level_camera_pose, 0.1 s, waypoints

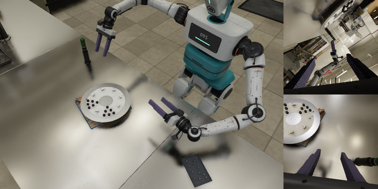R -259 843 1094, -32 88 -35, -76 -2 65, 64. L 97 855 691, -64 -1 77, -66 -50 -56, 100. Base. Camera 1025, 1 76 65, 100 -1 0
R435711523468588465424498565064 L524714423436499577434450444100 B500500500

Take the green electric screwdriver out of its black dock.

R428708533456584468439499580064 L524714423437499578433450445100
